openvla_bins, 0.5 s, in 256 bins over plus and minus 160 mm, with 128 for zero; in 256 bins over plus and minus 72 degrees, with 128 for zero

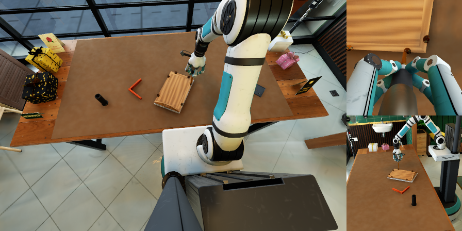R 138 -288 852, -6 41 91, 96 -21 16, 20, tips 0 -21 143, 17 -6 141, 10 12 140, -10 13 141, -19 -7 142. Base. Camera 836, 0 -38 -93

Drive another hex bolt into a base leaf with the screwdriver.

127 131 136 128 128 128 8 128 128 128 128 128 128 128 128 128 128 128 128 128 128 128 128 128 128
